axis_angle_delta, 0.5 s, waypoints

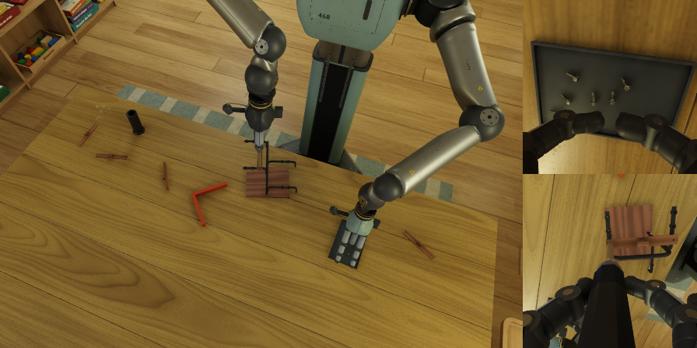R 512 -115 324, 1 -2 -100, -94 -35 0, 21, tips 0 -21 144, 23 77 145, 0 18 145, -23 78 145. L 570 229 35, 12 -1 -99, -99 3 -12, 8, tips 0 14 129, 23 -103 129, 0 -12 131, -23 -99 132. Base. Camera 1101 117 1143, -50 -19 -85, -36 93 0

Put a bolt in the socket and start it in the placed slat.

right position: 0.1 0.1 -0.2; gripper: 0.6; thumb: 0.0 2.0 -0.8; index: 0.0 0.1 0.0; middle: 0.0 -2.9 -1.4; ring: 0.0 0.0 0.0
left position: 0.0 0.0 0.0; gripper: 0.8; thumb: 0.0 0.0 0.0; index: 0.0 0.0 0.0; middle: 0.0 0.0 0.0; ring: 0.0 -0.4 -0.4
base: 0.0 0.0 0.0
